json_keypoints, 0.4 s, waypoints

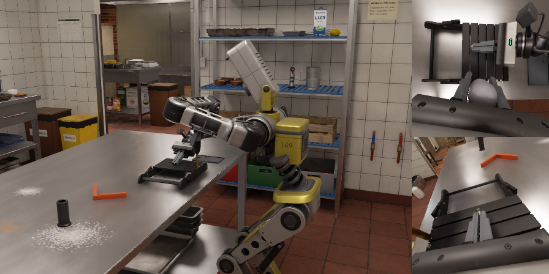R 469 42 57, 4 88 -47, 100 -5 0, 2. L 369 33 162, 43 -6 -90, -16 -99 -1, 34. Base. Camera -442 1716 653, 40 -89 -24, -91 -41 -1
{"right": {"points": [463.6, -63.8, 113.0, 457.7, 42.5, 56.6, 479.4, 41.5, 56.5]}, "left": {"points": [317.5, 41.1, 270.5, 364.2, 6.5, 162.1, 373.2, 60.2, 162.5]}, "base": [0.0, 0.0, 0.000]}

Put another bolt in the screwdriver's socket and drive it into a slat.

{"right": {"points": [464.7, -64.8, 109.4, 459.6, 41.4, 53.0, 479.7, 40.5, 53.0]}, "left": {"points": [318.9, 41.6, 264.6, 366.0, 11.8, 156.1, 373.3, 55.6, 156.3]}}
